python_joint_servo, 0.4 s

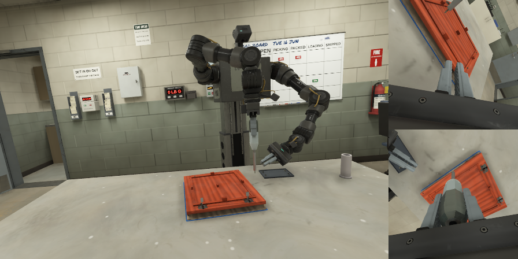R joints 103 22 -118 86 -67 14 91, 581 -212 276, 0 1 -100, 89 -46 -1, 34. L joints 56 11 -120 70 20 14 -76, 488 -110 94, 12 -94 -30, -73 -29 62, 7. Torso joints 849. Base. Camera 1255 -586 428, -97 18 -16, 20 98 -9
right.servo_j([1.794, 0.383, -2.063, 1.506, -1.169, 0.237, 1.595])
right.gripper.move(0.034)
left.servo_j([0.986, 0.197, -2.091, 1.224, 0.341, 0.247, -1.322])
left.gripper.move(0.007)
torso.move(0.849)
base.move(0.000, 0.000, 0.000)

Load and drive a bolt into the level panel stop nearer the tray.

right.servo_j([1.740, 0.319, -2.171, 1.089, -1.138, 0.387, 1.283])
right.gripper.move(0.024)
left.servo_j([1.034, 0.244, -1.934, 1.427, -0.069, -0.019, -0.620])
left.gripper.move(0.009)
torso.move(0.847)
